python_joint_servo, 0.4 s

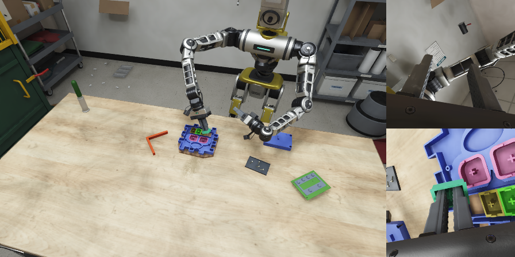R joints 94 35 -122 75 -51 34 20, 575 -137 97, 25 51 -82, 2 -86 -52, 8. L joints 46 16 -50 57 -45 91 42, 426 -14 166, -48 -88 4, 65 -33 68, 48. Torso joints 397. Base. Camera 1387 198 983, -63 -32 -71, -45 89 0
right.servo_j([1.646, 0.610, -2.133, 1.314, -0.889, 0.589, 0.354])
right.gripper.move(0.008)
left.servo_j([0.806, 0.284, -0.870, 1.004, -0.788, 1.582, 0.734])
left.gripper.move(0.048)
torso.move(0.397)
base.move(0.000, 0.000, 0.000)

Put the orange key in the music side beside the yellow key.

right.servo_j([1.646, 0.506, -2.142, 1.209, -0.999, 0.733, -0.020])
right.gripper.move(0.000)
left.servo_j([0.804, 0.280, -0.872, 0.991, -0.790, 1.587, 0.723])
torso.move(0.401)
